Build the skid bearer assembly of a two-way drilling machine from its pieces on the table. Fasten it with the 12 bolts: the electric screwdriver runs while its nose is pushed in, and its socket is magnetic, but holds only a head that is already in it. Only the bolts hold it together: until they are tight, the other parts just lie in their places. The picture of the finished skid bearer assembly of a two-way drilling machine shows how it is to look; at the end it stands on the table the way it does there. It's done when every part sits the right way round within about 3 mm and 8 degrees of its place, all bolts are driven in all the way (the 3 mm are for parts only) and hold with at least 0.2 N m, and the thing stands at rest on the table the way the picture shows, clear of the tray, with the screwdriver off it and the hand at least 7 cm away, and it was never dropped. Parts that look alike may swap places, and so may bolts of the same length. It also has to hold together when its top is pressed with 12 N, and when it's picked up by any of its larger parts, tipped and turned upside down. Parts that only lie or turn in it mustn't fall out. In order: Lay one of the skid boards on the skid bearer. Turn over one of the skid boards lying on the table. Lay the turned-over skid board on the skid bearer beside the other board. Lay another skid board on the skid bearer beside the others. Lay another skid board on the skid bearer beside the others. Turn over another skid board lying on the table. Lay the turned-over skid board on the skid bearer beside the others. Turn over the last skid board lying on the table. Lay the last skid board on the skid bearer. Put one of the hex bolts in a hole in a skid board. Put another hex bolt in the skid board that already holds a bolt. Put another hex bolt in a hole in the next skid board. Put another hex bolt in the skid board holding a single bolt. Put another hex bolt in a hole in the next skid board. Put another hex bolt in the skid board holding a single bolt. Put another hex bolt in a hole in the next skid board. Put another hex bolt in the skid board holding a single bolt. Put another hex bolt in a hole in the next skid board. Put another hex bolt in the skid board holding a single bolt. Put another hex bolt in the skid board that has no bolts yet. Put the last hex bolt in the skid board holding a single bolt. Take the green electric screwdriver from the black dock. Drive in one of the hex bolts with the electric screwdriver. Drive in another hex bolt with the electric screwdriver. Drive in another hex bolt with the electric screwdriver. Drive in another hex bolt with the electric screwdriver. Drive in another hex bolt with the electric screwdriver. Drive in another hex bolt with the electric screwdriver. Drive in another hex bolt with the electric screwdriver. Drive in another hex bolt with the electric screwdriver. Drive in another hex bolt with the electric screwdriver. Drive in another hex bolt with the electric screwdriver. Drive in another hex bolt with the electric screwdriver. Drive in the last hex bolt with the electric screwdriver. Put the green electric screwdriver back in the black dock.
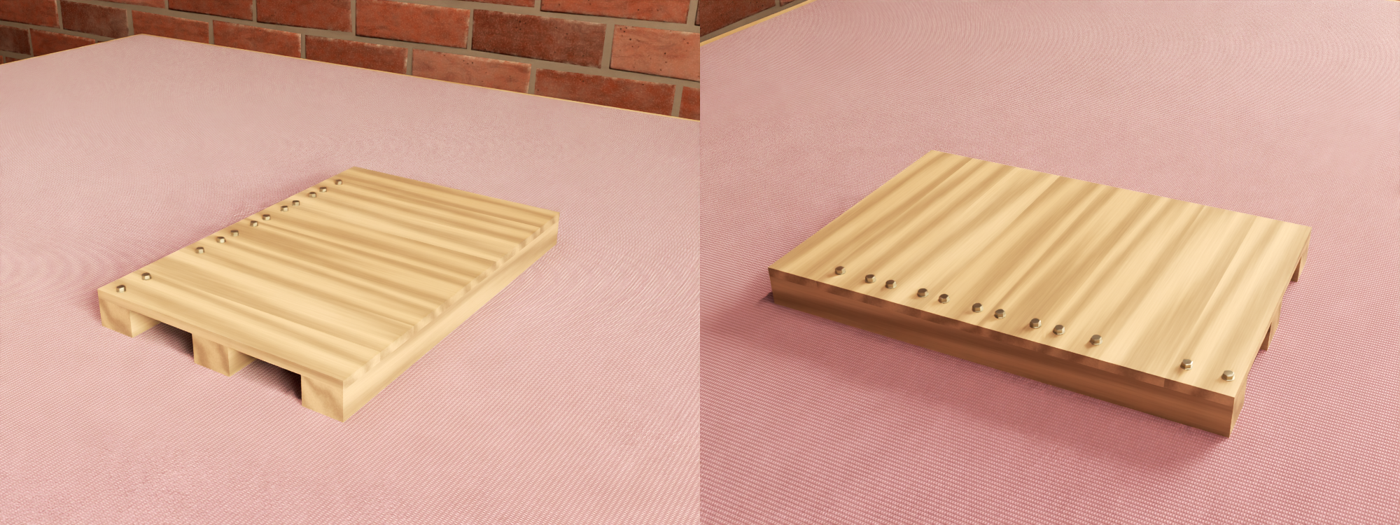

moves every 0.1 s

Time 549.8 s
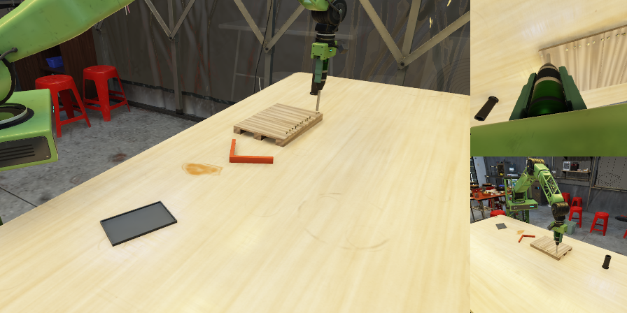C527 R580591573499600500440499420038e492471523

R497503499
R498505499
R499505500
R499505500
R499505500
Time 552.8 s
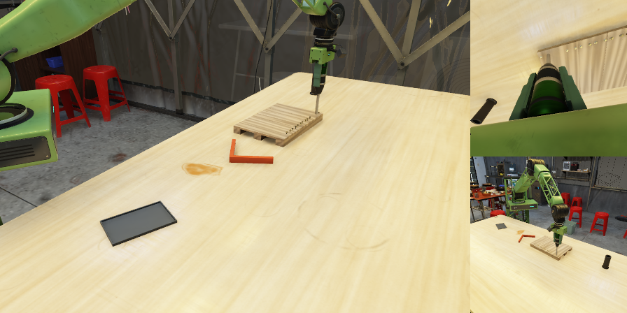C527 R580594573500600500440500420038e493472523

hold
hold
R499504500
hold
hold
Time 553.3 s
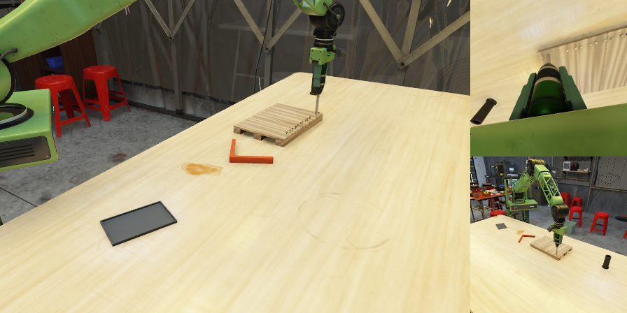C527 R580594573500600500440500420038e493472523

hold
hold
hold
R499504500
hold
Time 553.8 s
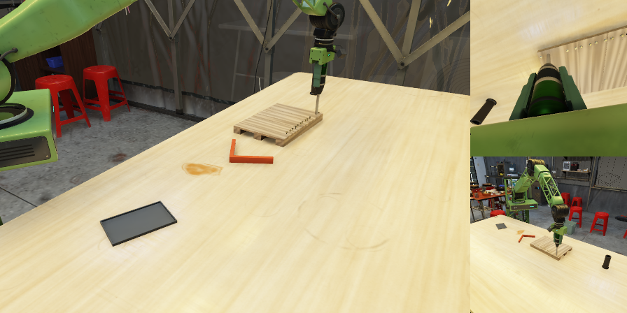C527 R580595573500600500440500420038e493472523

hold
hold
R499504499
hold
hold
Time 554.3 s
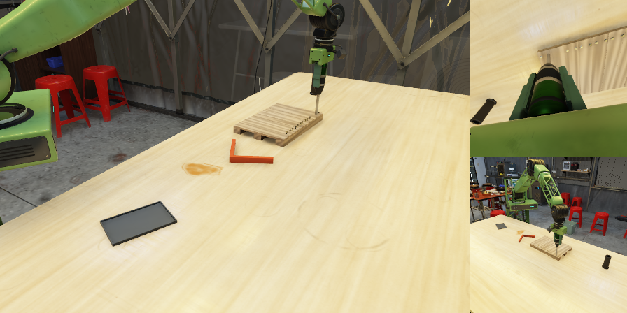C527 R580595573500600500440500420038e493472523

hold
R499504500
hold
hold
R499504500
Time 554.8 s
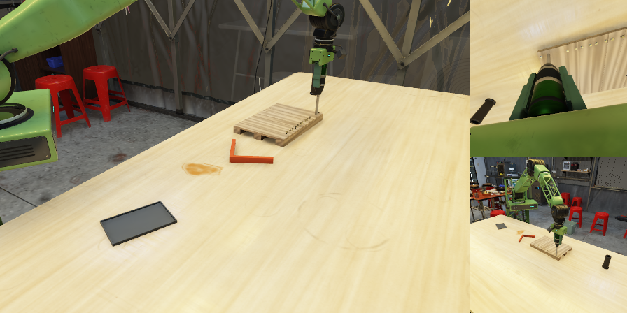C527 R580595573500600500440500420038e493472523

hold
hold
hold
hold
hold
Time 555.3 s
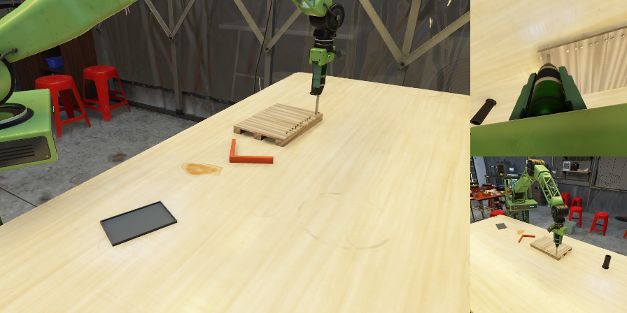C527 R580595573500600500440500420038e493472523

hold
hold
R499505500
hold
hold
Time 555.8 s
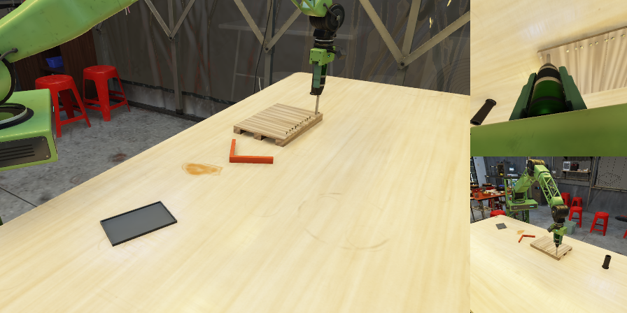C527 R580595573500600500440500420038e493472523

hold
hold
hold
hold
hold
